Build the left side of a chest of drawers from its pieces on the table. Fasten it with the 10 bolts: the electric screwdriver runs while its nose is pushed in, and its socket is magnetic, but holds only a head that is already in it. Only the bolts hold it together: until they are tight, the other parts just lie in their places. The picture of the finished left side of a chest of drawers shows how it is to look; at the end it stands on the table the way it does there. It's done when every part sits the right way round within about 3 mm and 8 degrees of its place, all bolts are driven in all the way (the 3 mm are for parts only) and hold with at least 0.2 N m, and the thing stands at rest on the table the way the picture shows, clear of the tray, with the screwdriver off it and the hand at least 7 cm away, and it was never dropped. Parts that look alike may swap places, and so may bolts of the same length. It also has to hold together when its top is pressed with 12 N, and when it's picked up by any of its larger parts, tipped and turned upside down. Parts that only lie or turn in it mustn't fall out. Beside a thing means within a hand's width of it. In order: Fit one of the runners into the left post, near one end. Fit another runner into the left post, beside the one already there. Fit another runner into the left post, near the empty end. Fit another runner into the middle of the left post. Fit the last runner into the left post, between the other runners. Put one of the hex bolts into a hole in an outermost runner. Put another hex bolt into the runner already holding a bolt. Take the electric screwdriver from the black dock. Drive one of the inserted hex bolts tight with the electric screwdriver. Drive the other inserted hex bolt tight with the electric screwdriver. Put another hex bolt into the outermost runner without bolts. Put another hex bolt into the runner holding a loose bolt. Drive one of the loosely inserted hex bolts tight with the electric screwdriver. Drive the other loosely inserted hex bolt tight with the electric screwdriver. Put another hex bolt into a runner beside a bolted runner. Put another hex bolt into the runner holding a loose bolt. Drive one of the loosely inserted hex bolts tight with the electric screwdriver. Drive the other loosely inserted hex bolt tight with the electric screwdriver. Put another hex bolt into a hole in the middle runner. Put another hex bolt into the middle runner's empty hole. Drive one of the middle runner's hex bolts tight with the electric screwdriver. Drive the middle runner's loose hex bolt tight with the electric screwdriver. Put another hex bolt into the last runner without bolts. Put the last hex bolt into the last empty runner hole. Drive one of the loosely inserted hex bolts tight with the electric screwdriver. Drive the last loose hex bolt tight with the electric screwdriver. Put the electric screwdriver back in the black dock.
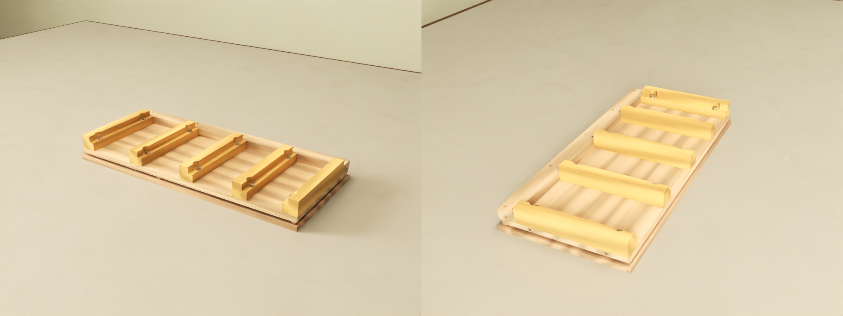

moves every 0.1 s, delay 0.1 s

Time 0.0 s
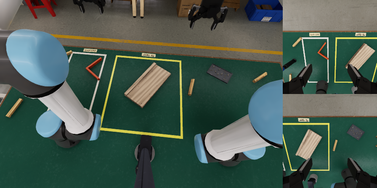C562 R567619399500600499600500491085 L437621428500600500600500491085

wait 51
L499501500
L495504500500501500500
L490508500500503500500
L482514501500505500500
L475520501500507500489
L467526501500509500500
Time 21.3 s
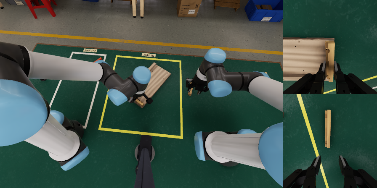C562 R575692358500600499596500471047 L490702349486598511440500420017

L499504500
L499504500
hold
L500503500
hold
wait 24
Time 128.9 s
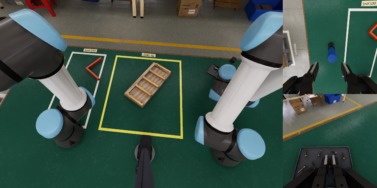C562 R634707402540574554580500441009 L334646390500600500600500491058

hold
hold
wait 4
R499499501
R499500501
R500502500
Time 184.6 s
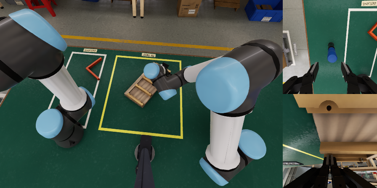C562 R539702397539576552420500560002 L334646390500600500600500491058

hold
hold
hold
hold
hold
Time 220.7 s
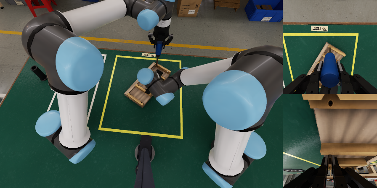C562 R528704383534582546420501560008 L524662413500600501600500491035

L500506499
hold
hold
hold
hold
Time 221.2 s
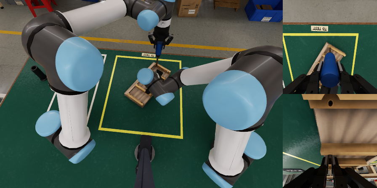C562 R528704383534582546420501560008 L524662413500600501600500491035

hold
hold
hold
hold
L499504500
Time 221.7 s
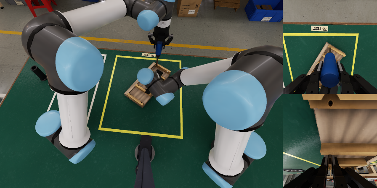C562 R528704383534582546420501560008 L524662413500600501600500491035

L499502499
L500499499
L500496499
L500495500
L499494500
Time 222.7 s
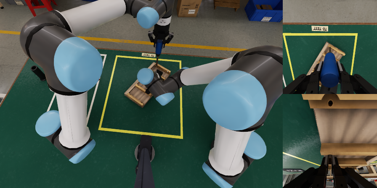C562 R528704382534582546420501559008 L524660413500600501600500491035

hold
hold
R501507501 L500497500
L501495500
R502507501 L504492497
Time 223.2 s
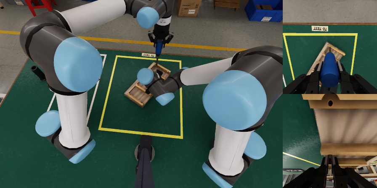C562 R528704382534582546420501560008 L524659412500600501600500491035

L508491494
L516493489
L522497484
L527498480
L528499478
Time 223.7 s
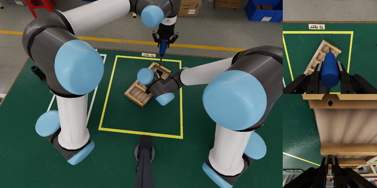C562 R528704382534582546420500560008 L532656407500600501600500491035

L523500482
L516502487
L508503494
L503502498
L501501500
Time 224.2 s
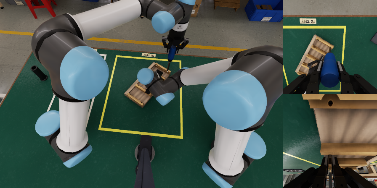C562 R529704382534582546420500560008 L541657400500600501600500491035

L500500500
hold
hold
hold
hold
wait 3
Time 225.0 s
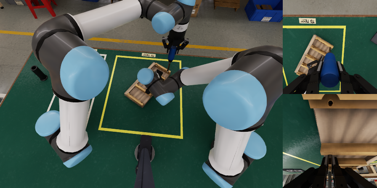C562 R528704382534582546420500560008 L541658400500600501600500491035

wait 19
L500501500
L500503500
L500505500
L499506500
L499507500
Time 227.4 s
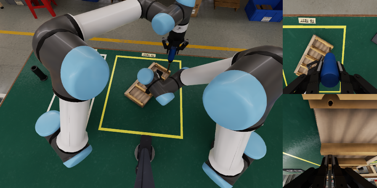C562 R528704382534582546420500560008 L541659400500600501600500491035

L500507500
hold
hold
hold
L500504500
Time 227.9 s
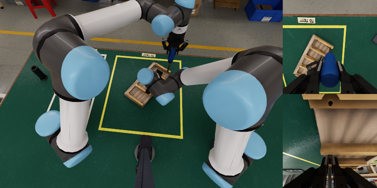C562 R529704383534582546420500560008 L541660400500600501600500491035

L500505500
hold
L499505500
hold
L500505500
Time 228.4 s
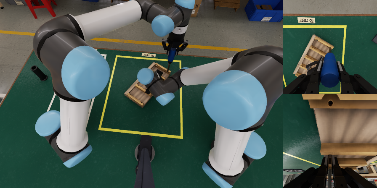C562 R529704383534582546420500560008 L541661400501600501600499491035

L500505500
hold
hold
hold
hold
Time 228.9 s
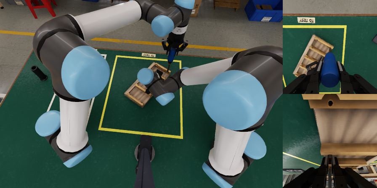C562 R529704383534582546420500560008 L541661400501600500600500491035

hold
L500505500
hold
L500505500
L500506500
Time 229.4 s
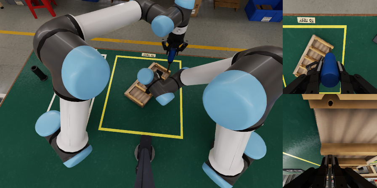C562 R529704383534582546420500560008 L541661400500600500600500491035

hold
hold
hold
hold
hold
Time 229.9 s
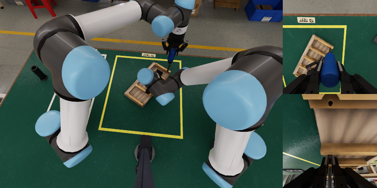C562 R529704383534582546420500560008 L541661400500600500600500491035

hold
hold
hold
hold
L500506500
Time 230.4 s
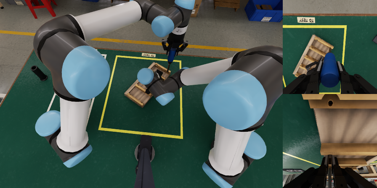C562 R529704383534582546420500560008 L541661400500600500600500491035

hold
hold
hold
hold
hold
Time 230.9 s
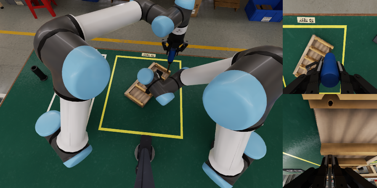C562 R529704383534582546420500560008 L541662400500600500600500491035

hold
hold
hold
L499506500
hold
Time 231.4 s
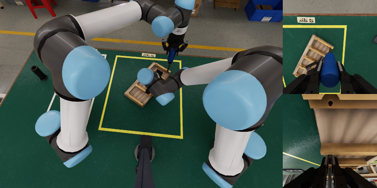C562 R529704383534582546420500560008 L541662400500600500600500491035

hold
hold
hold
hold
hold
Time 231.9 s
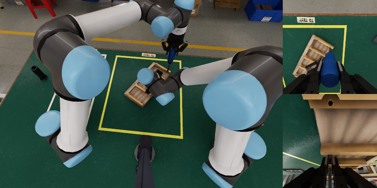C562 R529704383534582546420500560008 L541662400501600500600499491035

hold
hold
hold
L500505500
hold
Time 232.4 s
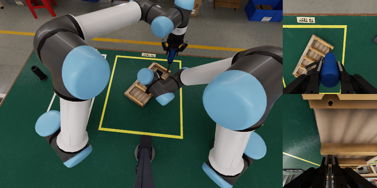C562 R529704383534582546420500560008 L541662400501600500600499491035

hold
L500506500
hold
hold
hold
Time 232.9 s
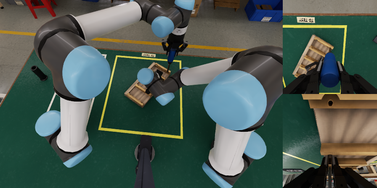C562 R529704383534582546420500560008 L541662400500600500600500491035

hold
hold
hold
L499506500
hold
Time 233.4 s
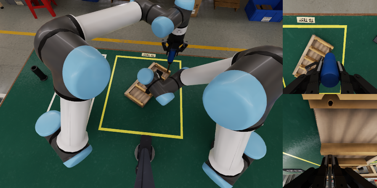C562 R529704383534582546420500560008 L541662400500600500600500491035

hold
hold
hold
hold
hold
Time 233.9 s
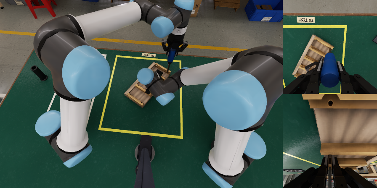C562 R529704383534582546420500560008 L541662400501600500600499491035

hold
hold
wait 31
L500505500
L500503500
L500500500
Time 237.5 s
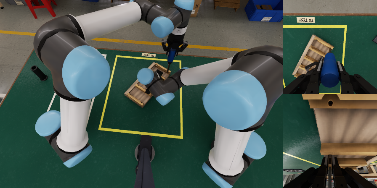C562 R529704383534582546420500560008 L541662400500600500600500491035

L500496500
L500492500
L499485500
R502506501 L495478499
R502502501 L490478498
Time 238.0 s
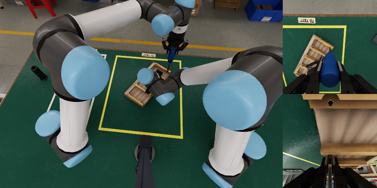C562 R529704382534582546420500560008 L541657400500600501600500491035

R502496501 L482481496
R501489501 L471483493
R501482501501502501500 L461485492
R504481501501504503500 L455488492
R510484503502506505500 L451490491
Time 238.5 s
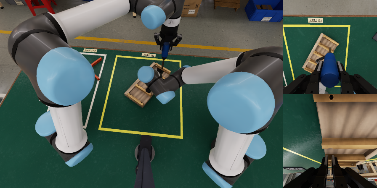C562 R529698383534582545421499561008 L526648396501600501600499491035

R515490505503509506500 L448491490
R519495506504512508500 L448491489
R522499506504513510500 L450490489
R523500506505514511500 L449489490
R523501506505515510500 L449491491
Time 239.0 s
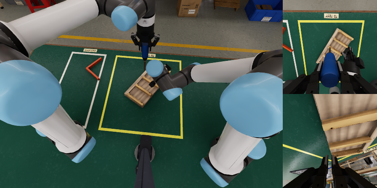C562 R539695386530584544436484575008 L498644390501600501600499491035

R523501507505515510500 L448491491
R522500508505515510500 L448491491
R521500507505514510500 L450491491
R522500507505514511500 L450492491
R523501506505514511500 L453493492
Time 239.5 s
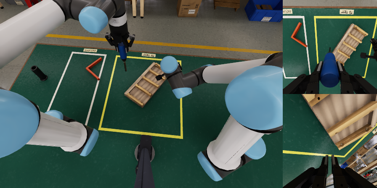C562 R551695390526586544464466587008 L470640385501600501600499491035

R523501507505515511500 L459493493
R523501507505515510500 L469494494
R522500507505514510500 L481496496
R522500507505514510500 L490497498
R523500508505515510500 L496498500
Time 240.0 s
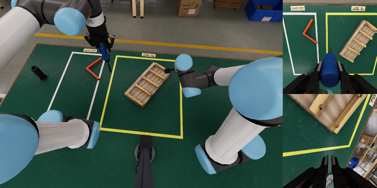C562 R564695394520587546497454589008 L453637381500600501600500491035

R522500508505515511500
R521500507505514511500
R522500507505514510500
R522500507505514510500 L500499500
R523500507505515510500
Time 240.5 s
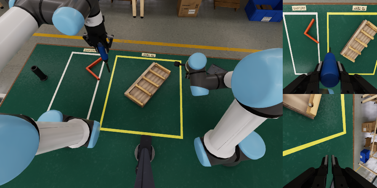C562 R576695399515586548531449580008 L452637381500600501600500491035

R523500507505514510500
R523500507505514510500
R523500508505514510500
R523501508505515511500
R523501507505515511500
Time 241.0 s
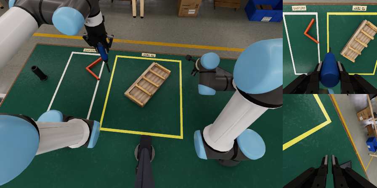C562 R589695403512584552562452563008 L452637381500600501600500491035

R522501507505514510500
R521500506505514510500
R522500506505515510500
R522500507505514510500
R522501507505514511500
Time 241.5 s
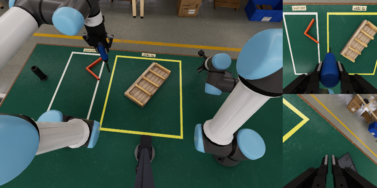C562 R601696407510582556585463538008 L452637381500600501600500491035

R523500507505514511500
R523500507505514510500
R523501507505514510500
R523501508506515510500
R523501508505515510500
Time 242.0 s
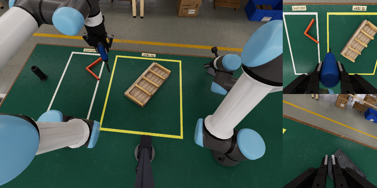C562 R613696411510579561597480510008 L452637381500600501600500491035

R523501508505514510500
R521502507505513510500
R517503506504511508500
R513504504503508506500
R509505502502505504500
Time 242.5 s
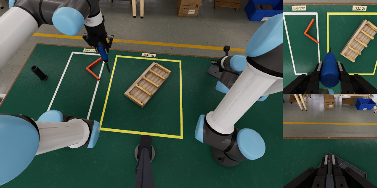C562 R624697415512576564599498485008 L452637381500600501600500491035

R505505501501503501500
R502504501
hold
R500500500501500500500
hold
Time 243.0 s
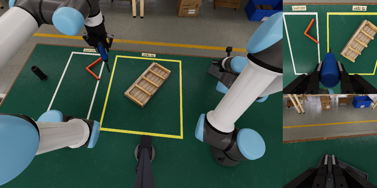C562 R626699416513575565598500481008 L452637381500600501600500491035

hold
hold
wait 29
R499501498
R499502495
R498505491
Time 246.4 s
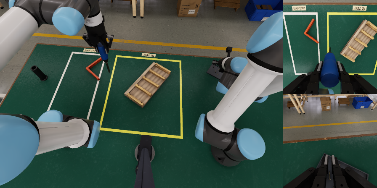C562 R626699415512575565598500481008 L452637381500600500600500491035

R497507487500499500500
R497508486500498500500
R497510487
R498511490
R499510494500499500500
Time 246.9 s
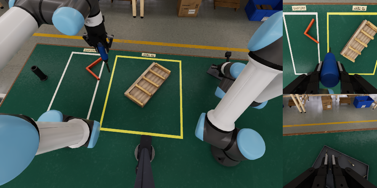C562 R625704408511575566599500483008 L452637381500600501600500491035

R499508498
R499506499
R499504500
hold
hold
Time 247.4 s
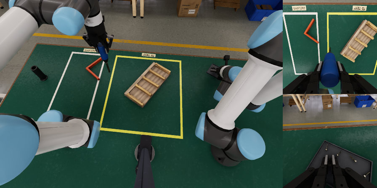C562 R624707407511574566599500484008 L452637381500600500600500491035

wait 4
R500502501500500501495
hold
hold
R499502500499500500500
hold
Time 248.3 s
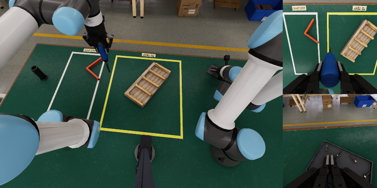C562 R624707407511575566599500484002 L452637381500600501600500491035

hold
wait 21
R500500500
R499497500
R499492500
R498488499
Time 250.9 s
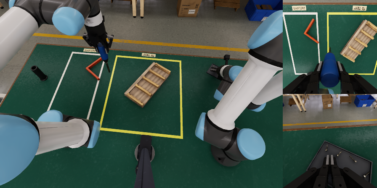C562 R624705407511575565599500484002 L452637381500600500600500491035

R493487497498501501500
R486487495496501502500
R477488492493502503500
R467491490490503504500
R459494487488503505500
